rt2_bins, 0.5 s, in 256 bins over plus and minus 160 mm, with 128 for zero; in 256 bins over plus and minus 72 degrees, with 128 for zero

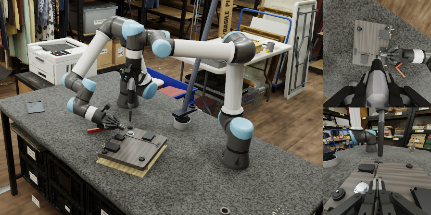R 429 -65 116, -49 83 -26, 86 51 2, 2. L 408 -21 358, 1 0 -100, 50 -87 0, 32. Camera 1482 1122 1032, -67 -59 -44, -69 72 9

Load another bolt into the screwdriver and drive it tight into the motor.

0 122 147 130 130 130 128 255 128 128 128 128 128 128 188
